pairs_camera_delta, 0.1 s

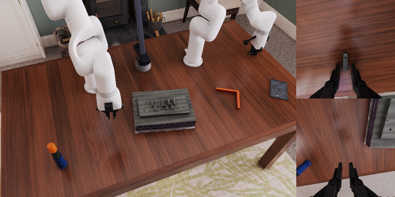R -167 67 1109, -1 64 77, 99 -8 9, 16. L 719 -324 1668, -1 64 77, -20 -76 62, 26. Camera 1861, 1 -64 -77

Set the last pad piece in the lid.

R: position x=+0 y=+0 z=+0 | L: position x=+0 y=+0 z=+0 grip=-26
